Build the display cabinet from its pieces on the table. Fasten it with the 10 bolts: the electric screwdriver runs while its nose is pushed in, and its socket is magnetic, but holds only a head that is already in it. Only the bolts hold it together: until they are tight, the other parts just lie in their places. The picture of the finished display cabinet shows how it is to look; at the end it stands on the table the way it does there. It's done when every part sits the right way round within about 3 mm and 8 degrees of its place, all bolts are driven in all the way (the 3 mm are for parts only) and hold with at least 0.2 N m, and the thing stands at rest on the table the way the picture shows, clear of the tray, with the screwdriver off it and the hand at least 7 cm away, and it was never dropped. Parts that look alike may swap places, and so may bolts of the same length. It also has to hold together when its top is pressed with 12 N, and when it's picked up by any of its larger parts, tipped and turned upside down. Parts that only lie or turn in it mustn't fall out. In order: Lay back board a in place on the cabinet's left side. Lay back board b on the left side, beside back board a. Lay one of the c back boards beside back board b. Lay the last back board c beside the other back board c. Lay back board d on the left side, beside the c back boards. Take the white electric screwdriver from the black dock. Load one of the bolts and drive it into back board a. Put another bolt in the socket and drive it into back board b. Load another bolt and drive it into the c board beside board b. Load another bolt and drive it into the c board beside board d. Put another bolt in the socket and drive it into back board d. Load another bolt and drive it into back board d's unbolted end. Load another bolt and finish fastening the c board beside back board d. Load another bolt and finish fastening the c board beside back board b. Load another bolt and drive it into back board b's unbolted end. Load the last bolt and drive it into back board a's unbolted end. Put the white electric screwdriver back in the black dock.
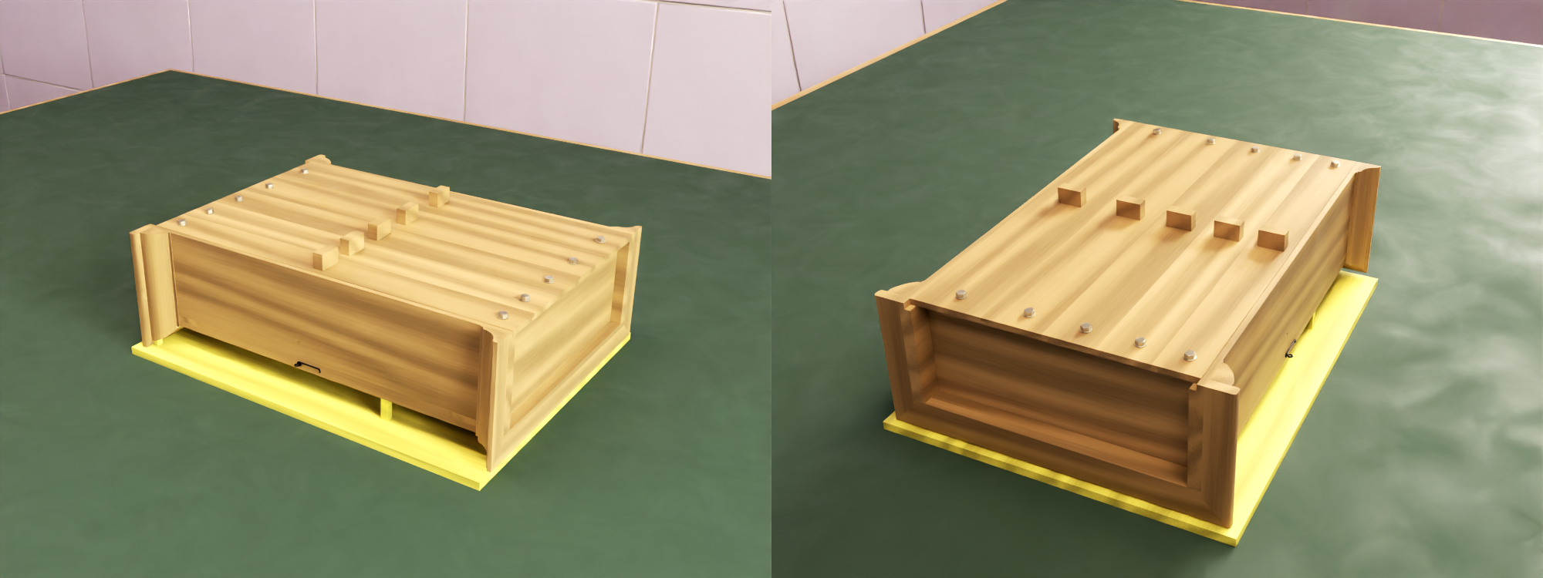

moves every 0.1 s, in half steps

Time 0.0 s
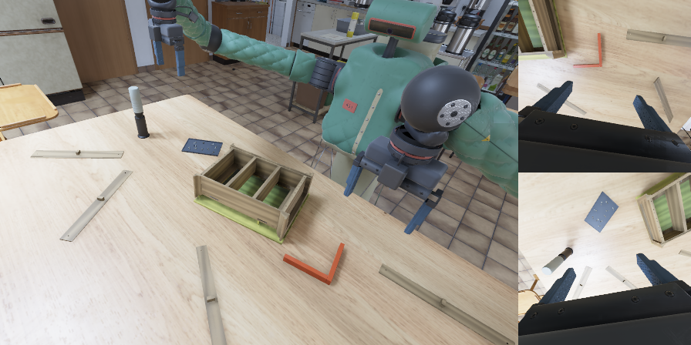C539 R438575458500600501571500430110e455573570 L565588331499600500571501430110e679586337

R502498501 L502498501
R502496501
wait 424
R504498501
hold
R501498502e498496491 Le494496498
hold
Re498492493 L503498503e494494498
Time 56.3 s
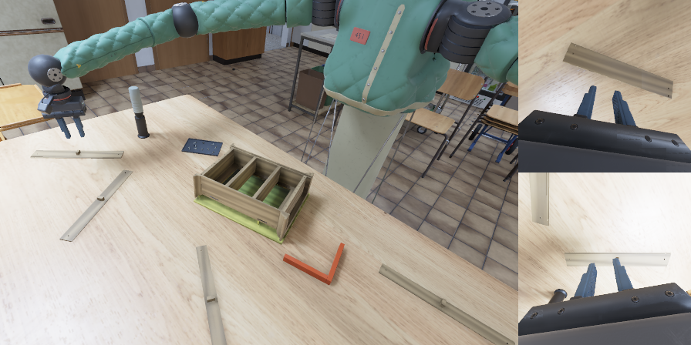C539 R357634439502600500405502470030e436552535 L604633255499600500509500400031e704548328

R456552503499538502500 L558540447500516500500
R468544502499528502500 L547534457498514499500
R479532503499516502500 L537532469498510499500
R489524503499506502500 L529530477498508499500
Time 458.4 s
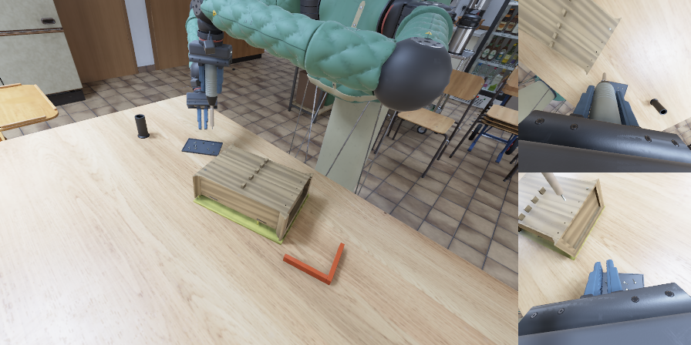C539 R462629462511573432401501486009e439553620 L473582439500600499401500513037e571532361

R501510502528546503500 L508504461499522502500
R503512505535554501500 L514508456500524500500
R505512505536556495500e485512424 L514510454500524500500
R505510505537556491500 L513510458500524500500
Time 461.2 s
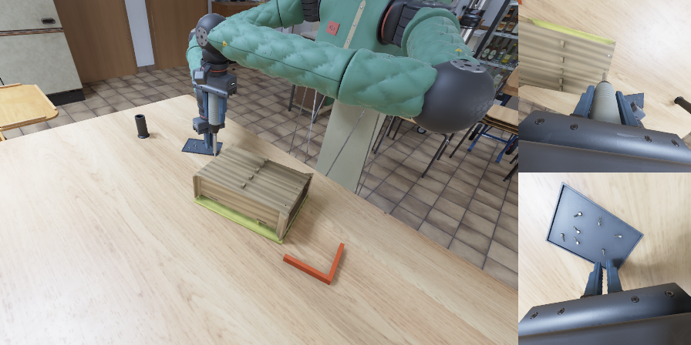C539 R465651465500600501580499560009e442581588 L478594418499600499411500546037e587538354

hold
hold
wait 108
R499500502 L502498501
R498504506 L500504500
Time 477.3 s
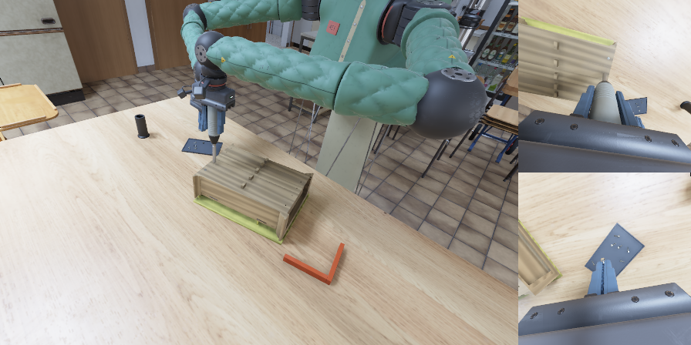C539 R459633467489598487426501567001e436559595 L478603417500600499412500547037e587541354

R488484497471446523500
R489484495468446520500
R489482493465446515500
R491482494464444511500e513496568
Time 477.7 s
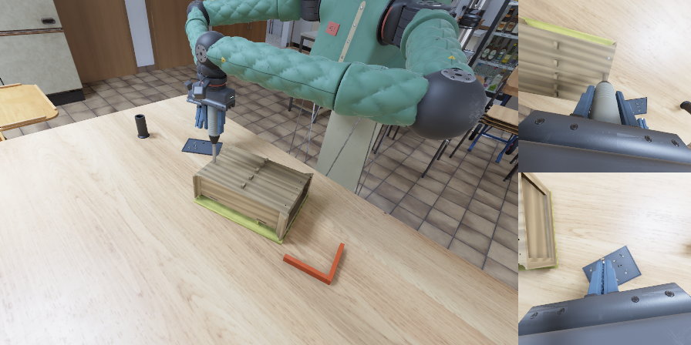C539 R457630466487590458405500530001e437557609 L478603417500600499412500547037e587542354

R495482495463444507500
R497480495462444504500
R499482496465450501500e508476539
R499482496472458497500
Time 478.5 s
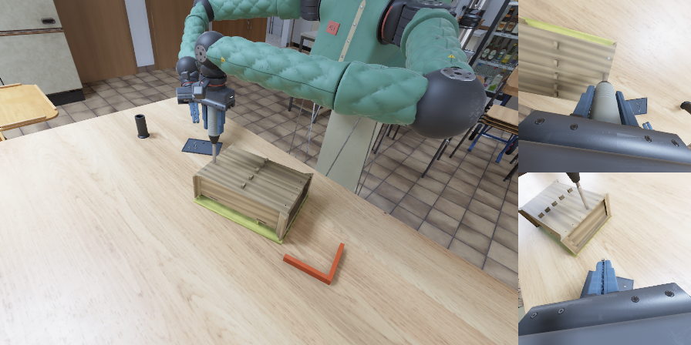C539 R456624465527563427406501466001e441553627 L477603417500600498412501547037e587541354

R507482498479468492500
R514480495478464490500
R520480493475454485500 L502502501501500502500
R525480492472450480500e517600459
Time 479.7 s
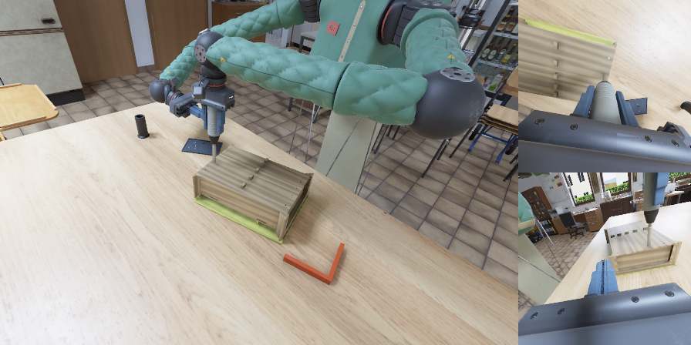C539 R467616463587519454453500412001e447586610 L477603417500600499412501547037e587541354

hold
hold
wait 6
L502506501
hold
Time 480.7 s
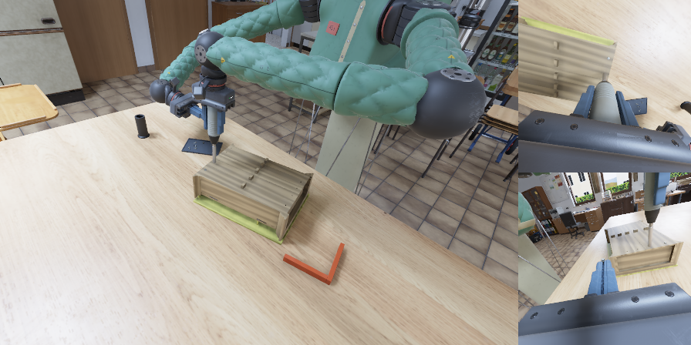C539 R467617463587519454453500412001e447587609 L477603417500600499412501547037e587542354

L504506501
hold
hold
hold
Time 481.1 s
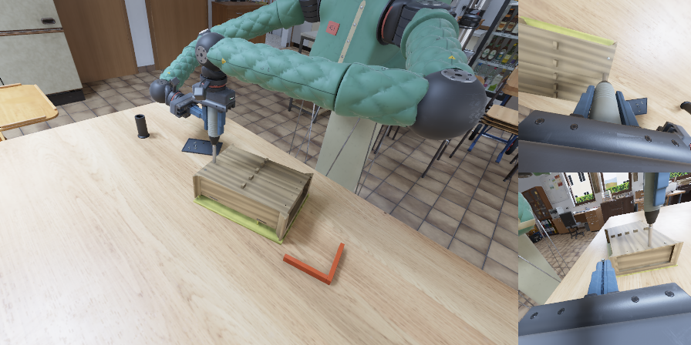C539 R467617463587519454453500412001e447587609 L478603417500600499412500547037e587542354

hold
hold
hold
hold
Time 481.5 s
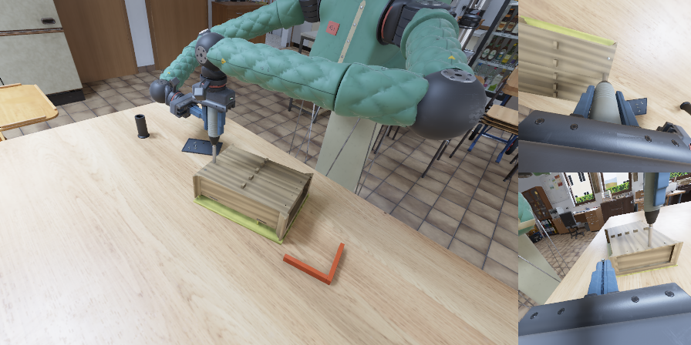C539 R467617463587519454453500412001e447587609 L478604417500600499411500546037e587542354

hold
hold
hold
hold
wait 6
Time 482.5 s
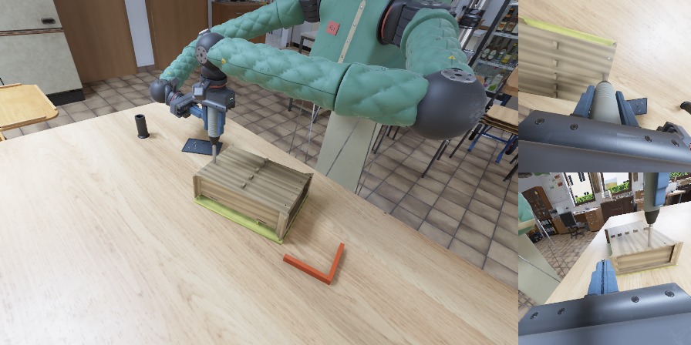C539 R467617463587519454453500412001e447587609 L478604417500600499412500547037e587542354

L502500501
L501490502
L501476502
L504458501
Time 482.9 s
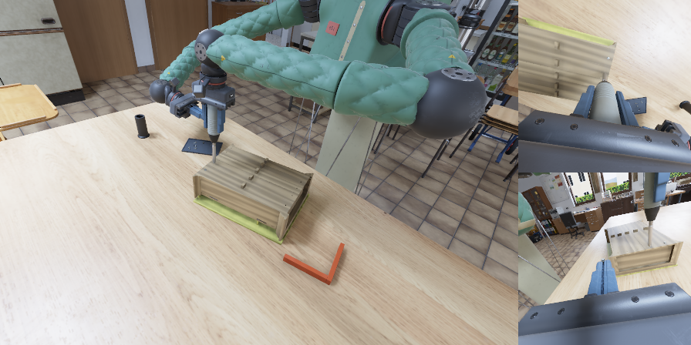C539 R467617463587519454453500412001e447587609 L477602417500600499412500547037e587541354

R504496501 L502436509
L500428525e475472508
L493432544
L485442564
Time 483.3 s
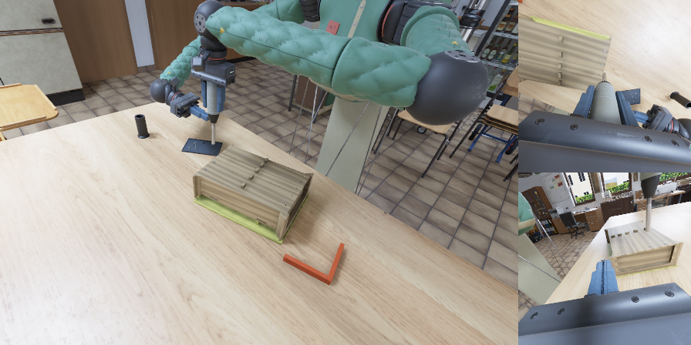C539 R467616463587519454453500412001e447586609 L476587424499600499412499547037e584535355

L481458580
L477468585e429490533
Re499512487 L478472581
L481472580e435492534
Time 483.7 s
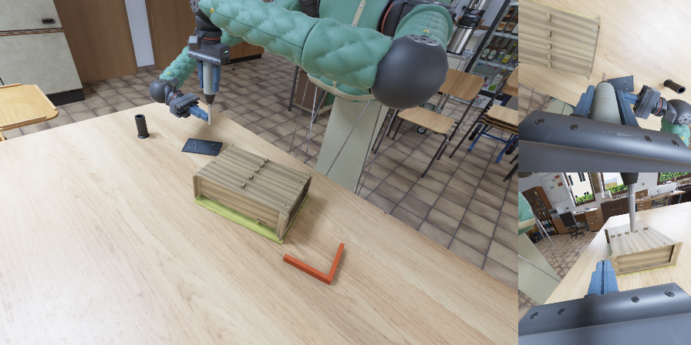C539 R467617463587519454453500412001e447586609 L471581442499600499412500547037e570532361

L486474575
L489470565
L491480558
L490484547
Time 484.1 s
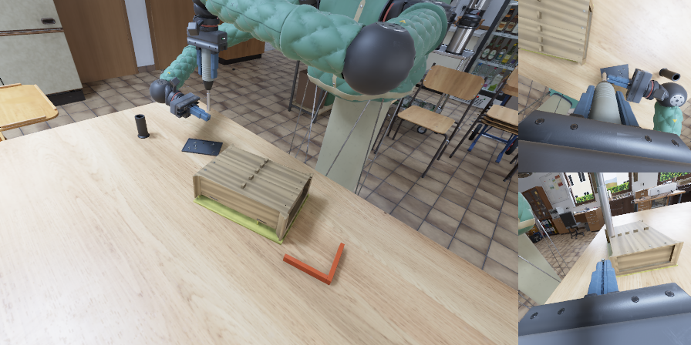C539 R467617463587519454453500412001e448586609 L468576456499600499412500547037e559529368

L492490537e467500522
L497496528
L502498517
hold
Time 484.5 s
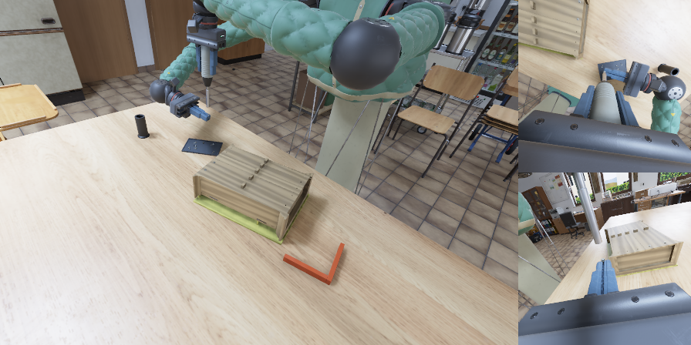C539 R467617463587519454453500412001e447587609 L466576462499600499412500547037e554529371

hold
hold
L502496501
hold
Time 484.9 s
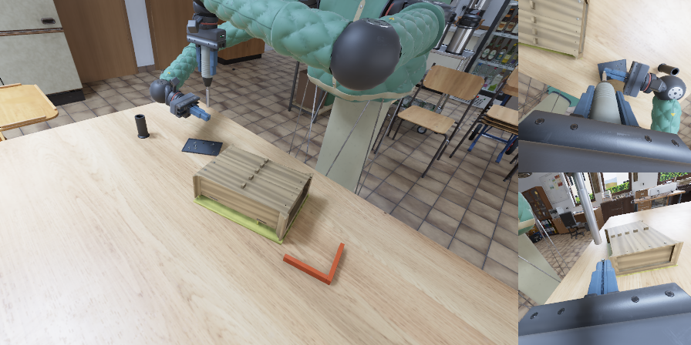C539 R467617463587519454453500412001e447587609 L466576462499600499412500547037e554529372

hold
hold
hold
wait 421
L502496494505492497500
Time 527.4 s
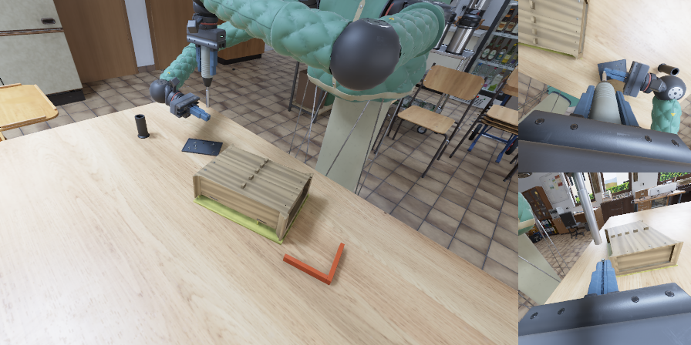C539 R467617463587519454453500412001e447587609 L466577462499600499411500546037e554529372

L494500484512474493500
L490506477520458487500
L489512472524448481500e510538494
L487518472522446479500
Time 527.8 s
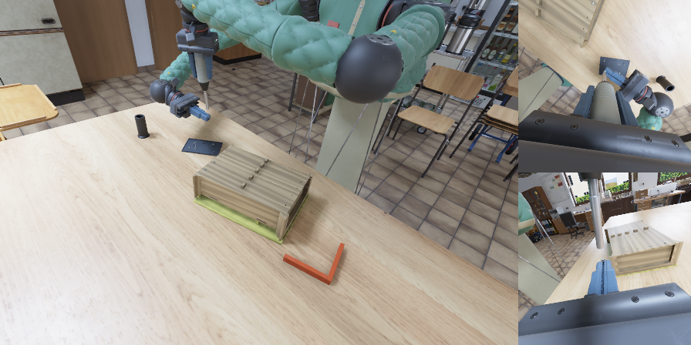C539 R467617463587519454453500412001e447587609 L463579456509598516401506515037e557534370

L488522476518452478500
L492522483513464483500
L498516493506482491500
R504494501 L502510499
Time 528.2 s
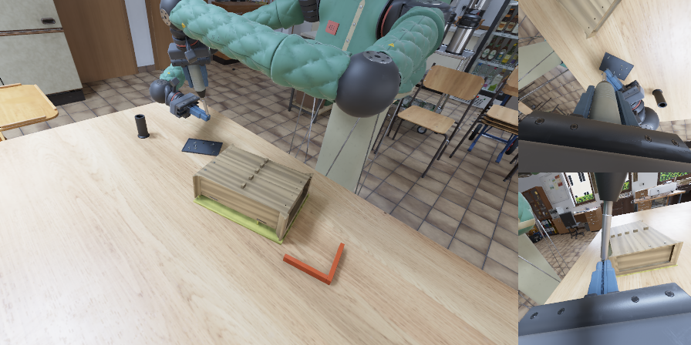C539 R467617463587519454453500412001e447587609 L461585454515595526401516495037e558541369

L506504500
L508500502499500502500
L509498506495500503500
L511498513488500507500e488486507
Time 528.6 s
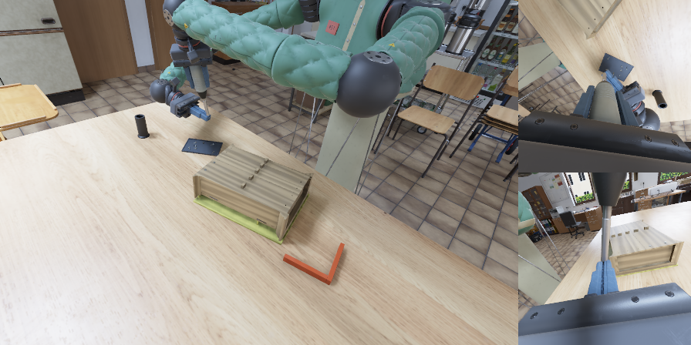C539 R467617463587519454453500412001e447586609 L462585455513596523401515495037e558541369

L516496525478500513500
L520494532471500517500
L522496535469500517500
R502494499 L518498527476508514500
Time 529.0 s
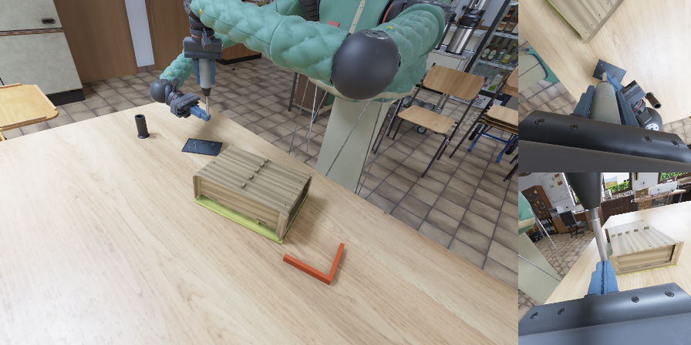C539 R467617463587520454453500412001e447586609 L466584461501600502400501493037e555533371

L511500513488522507500
L505502503498534501500
L504502499501536498500e495504503
L504500499501538498500
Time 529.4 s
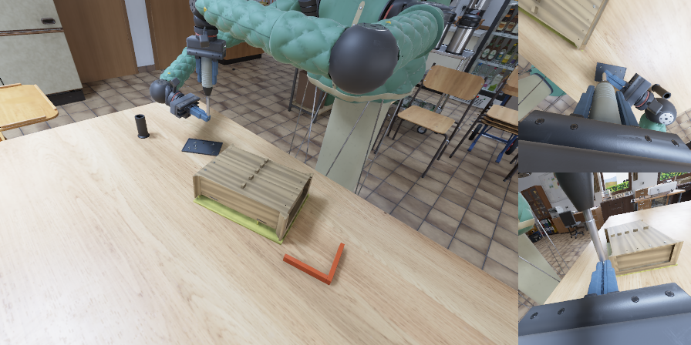C539 R468617463587520454453500412001e447587609 L466585462499600499402500518037e554531372

L502498501500536500500
L502496501500536500500
L504500499500538500500
L503500497500538500500
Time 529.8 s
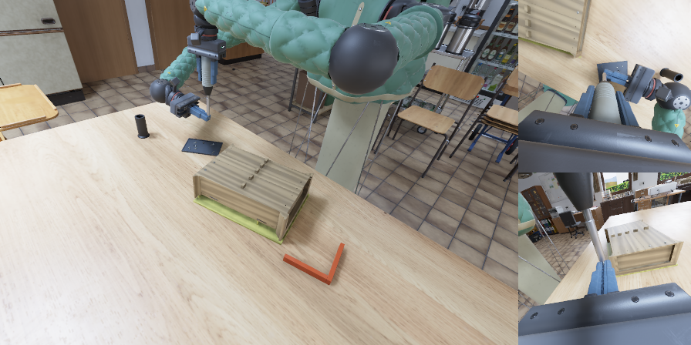C539 R467617463587519454453500412001e447587610 L466584462499600499410500544037e554531372

L503500497500536500500e497504503
L502500499500536500500
L502500499500536500500
L504504499500536500500
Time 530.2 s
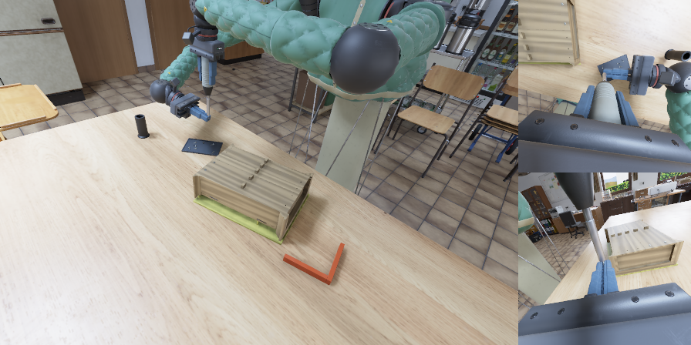C539 R467617463587519454453500412001e448586609 L466584462499600500426500567037e554531371

L502500499499536502500
L502500499499536502500
L502500499500538500500
L504500499500538500500
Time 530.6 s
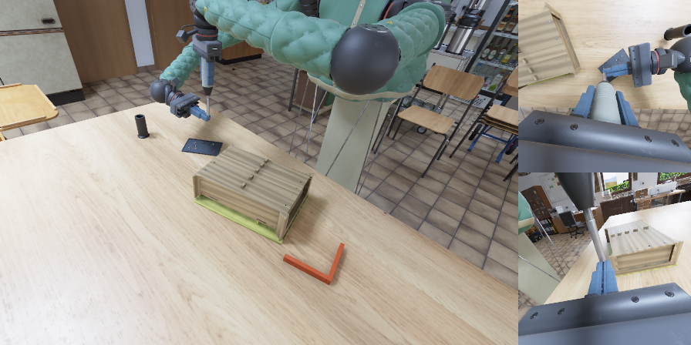C539 R467617463587519454453500412001e448586609 L466584462499600500445500583037e554531371

L504500499500536500500
L504500499500528500500e495504503
L502500499500516500500
L502500499
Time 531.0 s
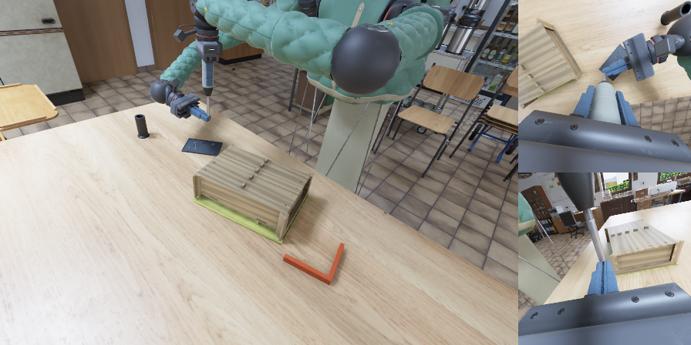C539 R467617463587519454453500412001e447588610 L466584462499600500463500593037e555531371

hold
hold
hold
hold
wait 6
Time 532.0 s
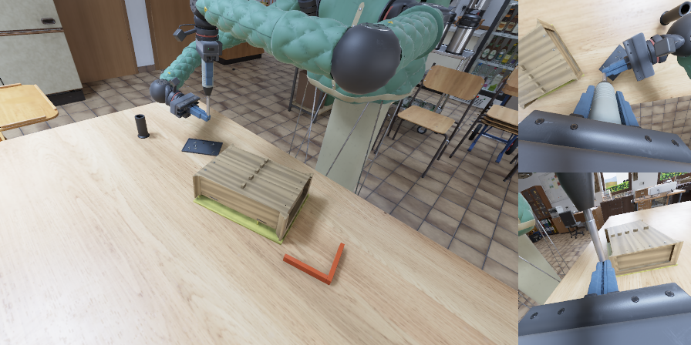C539 R467617463587519454453500412001e447588610 L466584462499600500463500593037e555530371

L502494499
L505490497
hold
hold
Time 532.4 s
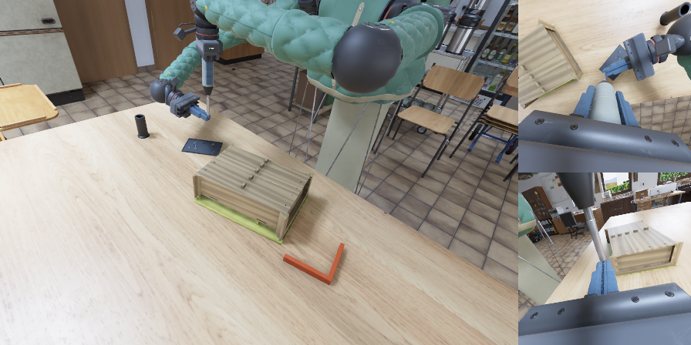C539 R467616463587519454453500412001e447588610 L466584462499600500463500593037e555530371

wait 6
L502494501
L502492501
L502492499
L502492499
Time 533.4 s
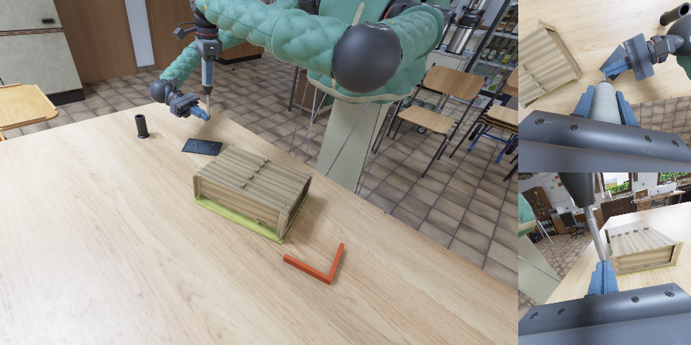C539 R467616463587519454453500412001e447588610 L466583462499600500463500593037e555530371

hold
hold
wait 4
L504498501
L504500501
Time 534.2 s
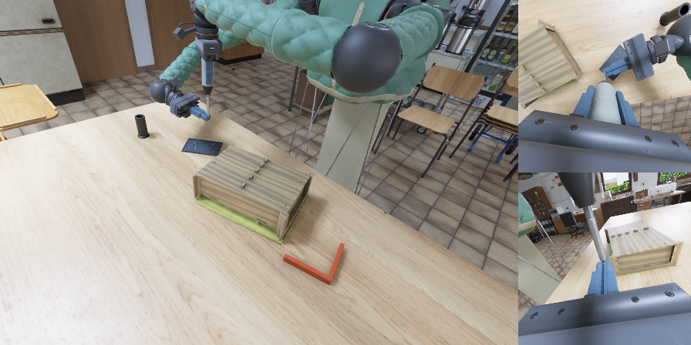C539 R467616463587519454453500412001e447588610 L466584462499600500463500593037e555530371

L504496501
L502490499502498499500
L494492484515492491500
L486496467529486485500
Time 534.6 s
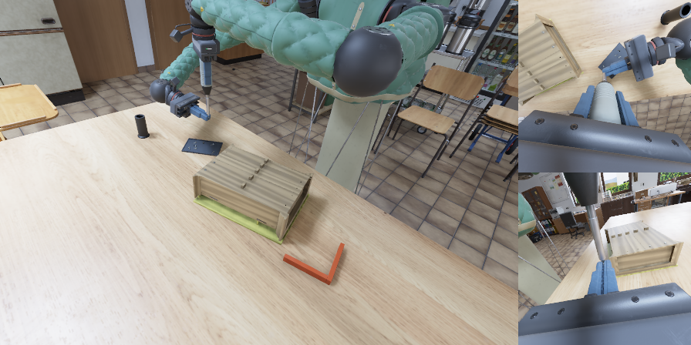C539 R467616463587519454453500412001e447588609 L465583460503600507459494591037e556532370

L480502458534482480500
L482506460532484480500
L489504478520490489500
L500502494
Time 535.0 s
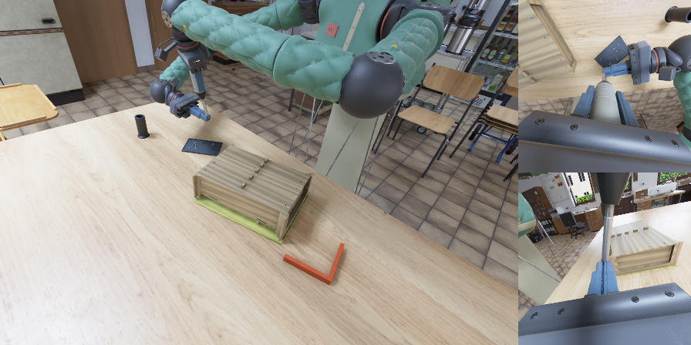C539 R467617463587519454453500412001e447588610 L461585453513595527449483584037e559541368

L507498506496500501500
L511494513491500504500
L517494523483500510500e485478509
L523494531473500516500
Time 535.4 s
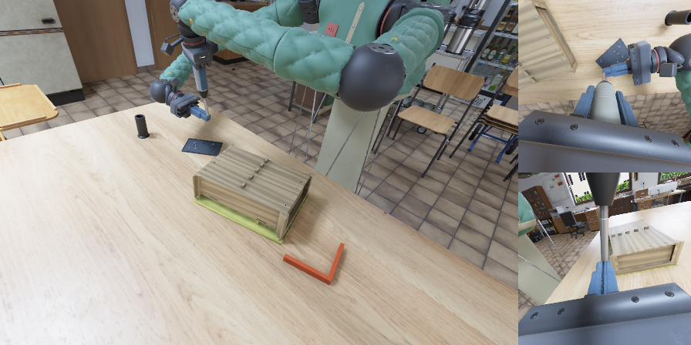C539 R467617463587519454453500412001e447587610 L463585457507598517449489586037e559537369

L524494535469500517500
L522498533471498515500
L513500520483486508500
L505500505495470503500
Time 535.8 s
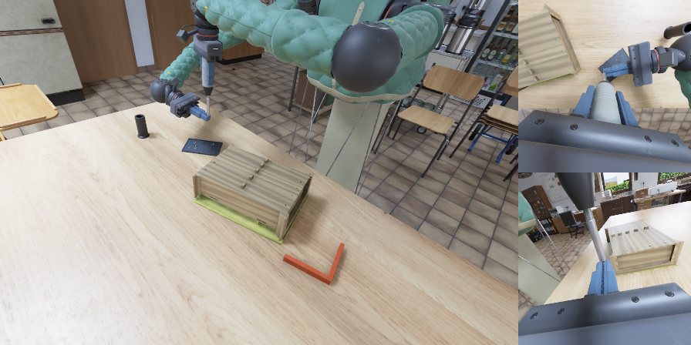C539 R467617463587519454453500412001e447587609 L466584462499600499443500582037e555530371

L503500497500464500500
L503498497500464500500
L504498499500462500500e495504505
Re501508488 L504500501500462500500
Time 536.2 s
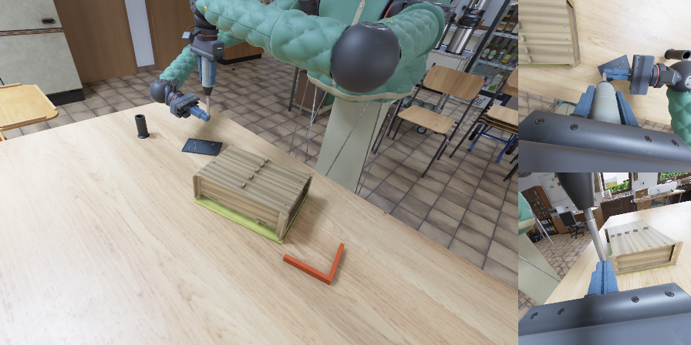C539 R467617463587519454453500412001e447587609 L466584462499600499425500566037e554530371

L504500501500464500500e495506505
Re499516487 L502502501502464501500
L501494498502464501500e495500503
L504504499500464500500
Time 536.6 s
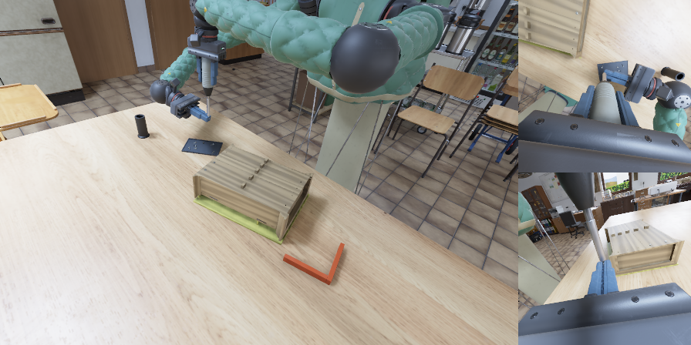C539 R467617463587519454453500412001e447588609 L466584462499600499408500540037e554530371

L502494499500462500500
L504502499500464500500
L502502499500466500500
L502502501500464500500
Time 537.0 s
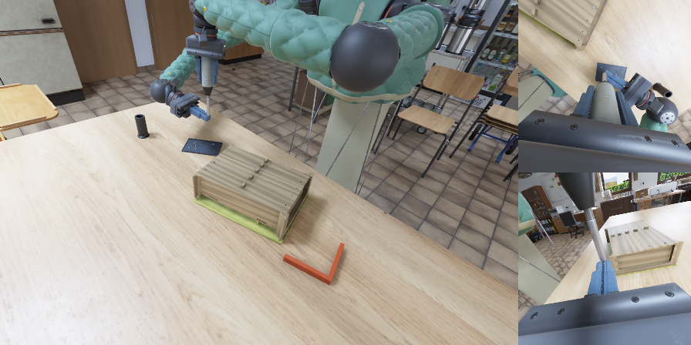C539 R467617463587519454453500412001e447588610 L466584462500600499401500513037e554530372

L502500501499462502500
L502500501499464502500e495506503
L502500501500464500500
L502500501500468500500
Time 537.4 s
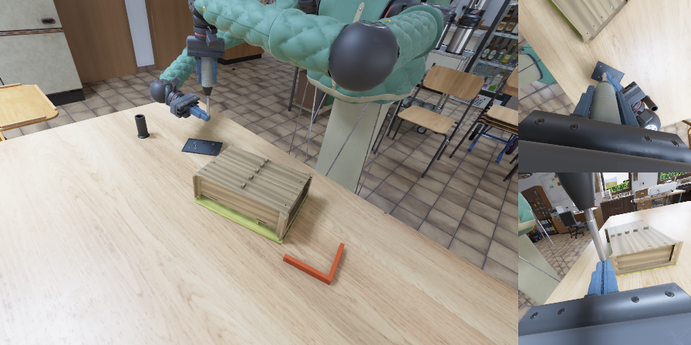C539 R467617463587519454453500412001e447588610 L466584462500600499401500485037e553530372

L502502501501480502500
L504502499
hold
L504500499500500500500
